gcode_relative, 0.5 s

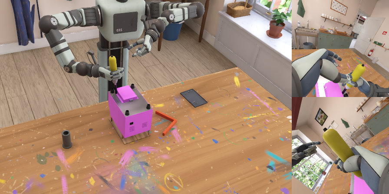R 528 -149 330, 2 99 12, 100 -2 -1, 0, tips 12 46 97, 18 39 104, 4 34 101, -10 36 100. L 530 -107 422, -2 -91 -42, -100 2 0, 35, tips 13 -7 104, 12 -72 106, 6 -37 62, -8 -34 55. Base. Camera 1753 -579 1218, -71 32 -63, 37 93 7

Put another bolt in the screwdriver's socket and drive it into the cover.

T1 G91 G1 X-0.7 Y-1.2 Z4.7 A0.0 B0.0 C0.0 S0.4
T2 G91 G1 X-0.3 Y-0.3 Z0.1 A0.0 B0.0 C0.0 S35.1
